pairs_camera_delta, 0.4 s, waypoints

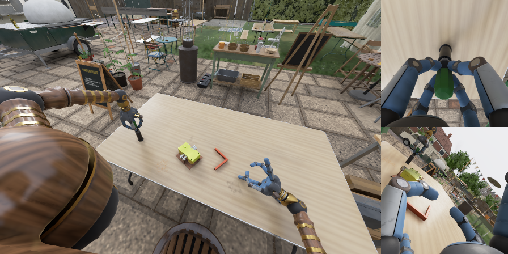R 339 238 749, -72 -61 32, 67 -53 51, 40, tips 0 -30 163, 146 0 157, 0 30 163, -146 0 157. L -431 -1 1002, 2 67 74, 38 68 -63, 26, tips 0 23 178, 23 0 179, 0 -23 179, -23 0 179. Base. Head 23 46. Camera 1637, 0 -70 -72

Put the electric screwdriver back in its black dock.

R: position x=+0 y=+0 z=+0 rotation rx=+0.0 ry=-0.1 rz=+0.1 grip=-1 thumb thumb_x=+0 thumb_y=+0 thumb_z=+0 index index_x=+0 index_y=+0 index_z=+0 middle middle_x=+0 middle_y=+0 middle_z=+0 ring ring_x=+0 ring_y=+0 ring_z=+0 | L: position x=+0 y=+0 z=+0 rotation rx=+0.0 ry=-0.1 rz=+0.1 grip=+15 thumb thumb_x=+0 thumb_y=+11 thumb_z=+0 index index_x=+12 index_y=+0 index_z=+0 middle middle_x=+0 middle_y=-10 middle_z=+0 ring ring_x=-11 ring_y=+0 ring_z=+0 | base forward=+0 left=+0 turn_left=+0.0 | head pan=-0.1 tilt=+0.0
